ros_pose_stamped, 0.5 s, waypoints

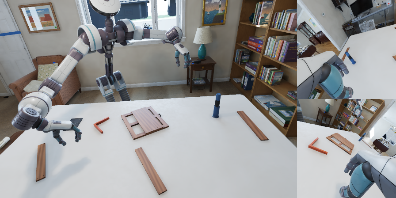R 581 -680 147, 2 5 -100, 29 96 6, 47, tips 21 25 153, 30 91 154, 6 91 154. L 660 245 335, 0 0 -100, -100 1 0, 45, tips 21 -25 153, 30 -91 155, 6 -91 154. Base. Camera 1423 -792 760, -66 57 -49, 68 72 -9
right_pose: {position: {x: 0.5814, y: -0.6798, z: 0.1474}, orientation: {x: 0.146, y: 0.989, z: 0.028, w: 0.007}}
right_gripper: {position: 0.0465}
right_thumb: {thumb_x: 0.0211, thumb_y: 0.0245, thumb_z: 0.1534}
right_index: {index_x: 0.0299, index_y: 0.0914, index_z: 0.1544}
right_middle: {middle_x: 0.0055, middle_y: 0.0915, middle_z: 0.1541}
left_pose: {position: {x: 0.6601, y: 0.2451, z: 0.3350}, orientation: {x: 0.703, y: -0.711, z: 0.000, w: 0.001}}
left_gripper: {position: 0.0451}
left_thumb: {thumb_x: 0.0210, thumb_y: -0.0252, thumb_z: 0.1534}
left_index: {index_x: 0.0297, index_y: -0.0907, index_z: 0.1546}
left_middle: {middle_x: 0.0060, middle_y: -0.0907, middle_z: 0.1542}
base: {forward: 0.0000, left: 0.0000, turn_left: 0.000}

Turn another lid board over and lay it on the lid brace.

right_pose: {position: {x: 0.4514, y: -0.8170, z: 0.0883}, orientation: {x: 0.138, y: 0.990, z: 0.002, w: 0.002}}
right_gripper: {position: 0.0471}
right_thumb: {thumb_x: 0.0212, thumb_y: 0.0257, thumb_z: 0.1530}
right_index: {index_x: 0.0299, index_y: 0.0922, index_z: 0.1544}
right_middle: {middle_x: 0.0056, middle_y: 0.0915, middle_z: 0.1540}
left_pose: {position: {x: 0.6599, y: 0.2452, z: 0.3353}, orientation: {x: 0.703, y: -0.711, z: -0.001, w: 0.001}}
left_gripper: {position: 0.0460}
left_thumb: {thumb_x: 0.0209, thumb_y: -0.0246, thumb_z: 0.1533}
left_index: {index_x: 0.0297, index_y: -0.0909, index_z: 0.1546}
left_middle: {middle_x: 0.0060, middle_y: -0.0909, middle_z: 0.1542}
base: {forward: 0.0001, left: 0.0001, turn_left: 0.000}
